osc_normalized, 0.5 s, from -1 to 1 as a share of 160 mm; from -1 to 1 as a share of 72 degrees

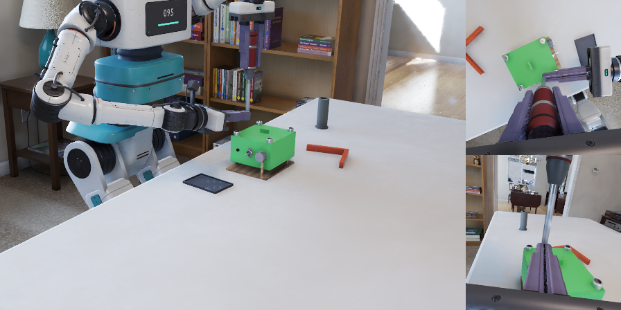R 433 -20 153, 29 95 -14, 96 -29 0, 1. L 438 -11 303, 0 0 -100, -29 -96 0, 34. Camera 1226 -1449 615, -47 81 -34, 86 51 3

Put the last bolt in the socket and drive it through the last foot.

[0.000, 0.000, 0.000, 0.000, 0.000, 0.000, 1.00, 0.026, 0.059, 0.049, 0.000, 0.000, 0.000, 1.00]
